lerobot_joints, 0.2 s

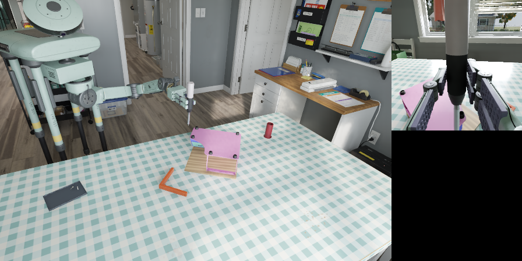R joints -92 76 70 112 83 27 13, 800 197 289, 92 -39 -5, -39 -92 -1, 30. Torso joints 577. Base. Camera 1407 -671 777, -46 72 -52, 83 56 3
{"j1.pos": -92.0, "j2.pos": 76.3, "j3.pos": 69.8, "j4.pos": 112.4, "j5.pos": 82.6, "j6.pos": 27.1, "j7.pos": 12.7, "grip.pos": 25, "t1.pos": 576.7, "forward.pos": 0.0, "left.pos": 0.0, "turn_left.pos": 0.0}

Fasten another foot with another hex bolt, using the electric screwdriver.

{"j1.pos": -90.4, "j2.pos": 71.2, "j3.pos": 66.7, "j4.pos": 107.1, "j5.pos": 76.5, "j6.pos": 29.2, "j7.pos": 23.5, "grip.pos": 0, "t1.pos": 576.8, "forward.pos": 0.1, "left.pos": 0.1, "turn_left.pos": 0.0}
